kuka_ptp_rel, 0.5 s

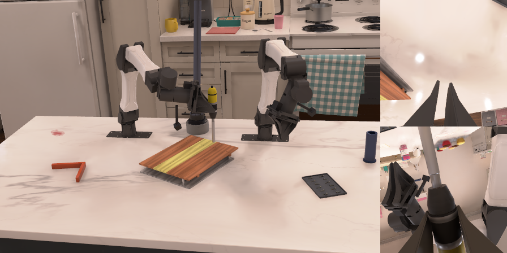R joints 41 16 93 4 27 -21, 329 123 988, -27 95 -18, -96 -27 1, 32. L joints -20 14 81 79 64 -74, 397 384 913, 23 -38 -89, 82 56 -3, 12. Camera 2036 417 1634, -90 -20 -38, -19 98 -6

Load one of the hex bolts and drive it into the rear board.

R: GRIP(27.3)
L: PTP_REL {A1 -1.67, A2 15.33, A3 -4.73, A4 -6.53, A5 13.42, A6 -7.39}
L: GRIP(11.6)
